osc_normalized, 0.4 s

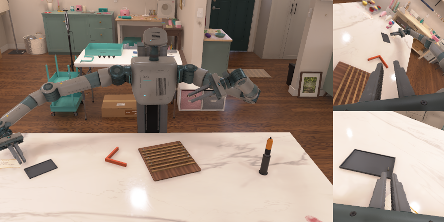R 556 -750 798, 68 56 -47, 63 -77 0, 11. L 563 155 1149, -1 -91 -42, -70 -29 65, 24. Base. Camera 1933 -155 1775, -88 12 -45, 12 99 3

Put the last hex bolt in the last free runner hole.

[0.061, 0.048, -0.012, 0.002, 0.002, 0.014, 0.83, 0.000, 0.000, 0.000, 0.000, 0.000, 0.000, 0.62, 0.000, 0.000, 0.000]
